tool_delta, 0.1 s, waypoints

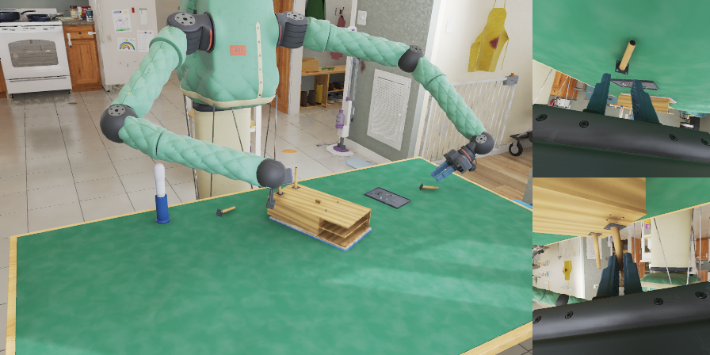R 54 626 1344, 13 50 86, -98 18 5, 8. L 691 708 1601, -76 65 -8, 11 0 -99, 30. Base. Camera 766, 1 42 91, 100 -2 0

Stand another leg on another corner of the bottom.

R501498501500500500492 L500500500500500501500 B500500500
